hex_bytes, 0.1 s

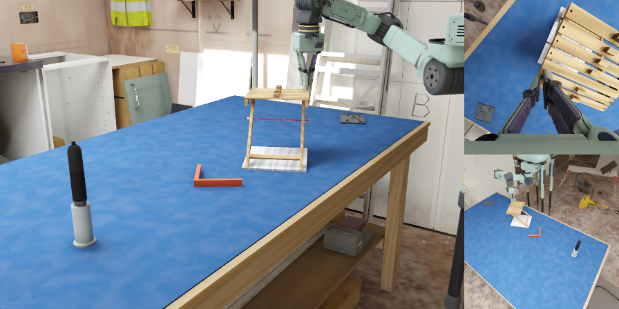R 233 292 1609, -1 100 1, -97 0 -26, 5. Base. Camera 529, 0 32 95, 100 1 0

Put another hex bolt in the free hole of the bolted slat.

7FE806807800800800FFB800800800
